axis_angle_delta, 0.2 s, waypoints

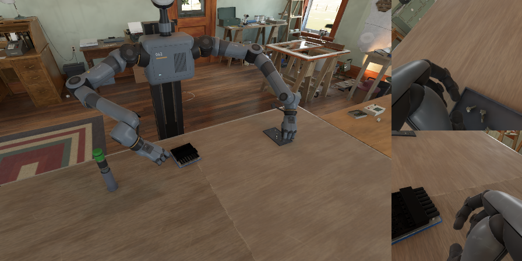R 528 -206 88, -31 23 -92, 71 70 -7, 10, tips 17 28 107, 26 66 109, 6 43 75, -13 40 67. L 595 480 24, 0 -1 -100, -87 49 0, 5, tips 17 -31 108, 25 -61 109, 6 -44 75, -13 -40 67. Base. Camera 1181 -288 722, -74 30 -60, 38 92 -2

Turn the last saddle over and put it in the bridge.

right position: -0.3 0.0 0.0; rotation: -0.10 -0.13 0.99 9.7; gripper: 1.0; thumb: 0.0 0.0 0.0; index: 0.0 -0.1 0.0; middle: 0.0 0.0 -0.1; ring: 0.0 0.0 0.0
left position: 0.0 0.0 0.0; gripper: 0.4; thumb: 0.0 0.0 0.0; index: 0.0 0.0 0.0; middle: 0.0 0.0 0.0; ring: 0.0 0.0 0.0
base: 0.0 0.0 0.0
